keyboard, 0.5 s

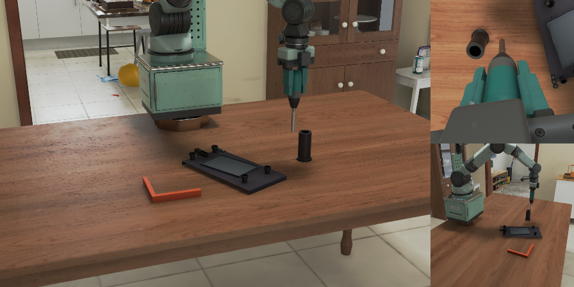R 222 451 1637, 0 100 0, -86 0 -51, 37. Camera 685, 0 35 94, 100 1 0

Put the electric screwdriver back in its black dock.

> d37 f45 w42 q9 x37
